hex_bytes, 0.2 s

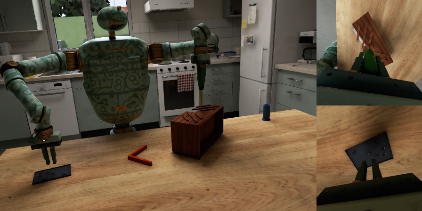R -486 479 909, 2 100 1, -98 2 -18, 16. L 193 214 1141, -1 100 0, 20 0 -98, 35. Base. Camera 538, -2 28 96, 100 7 0

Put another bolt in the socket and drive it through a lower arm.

8037FD89B7CC7F783DDBE800800800800800800C6C800800800
